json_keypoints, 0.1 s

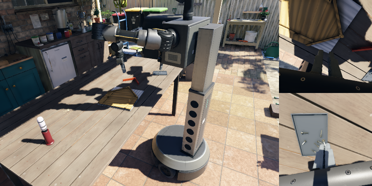R 407 -251 70, 9 10 -99, -75 67 0, 2. L 440 245 218, -15 -9 -98, 54 -84 0, 13. Base. Camera -474 1141 767, 56 -65 -51, -78 -63 -4
{"right": {"points": [396.4, -262.6, 188.6, 415.3, -258.2, 69.7, 399.1, -243.8, 69.6]}, "left": {"points": [457.2, 256.0, 335.9, 448.5, 230.7, 217.7, 430.6, 258.6, 217.7]}, "base": [0.0, 0.0, 0.000]}

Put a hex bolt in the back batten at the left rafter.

{"right": {"points": [405.5, -235.4, 195.7, 416.3, -235.6, 75.7, 397.0, -229.4, 75.7]}, "left": {"points": [449.6, 229.3, 323.1, 441.3, 195.6, 207.1, 417.2, 218.4, 206.9]}}
